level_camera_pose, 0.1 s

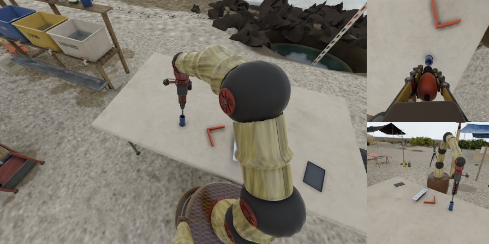R -4 641 529, 0 100 2, 0 2 -100, 31. Base. Camera 873, 0 85 53, 100 0 0
R499660382500600502500502400031 B500500500

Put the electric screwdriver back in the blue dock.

R499664382500600502500502400015
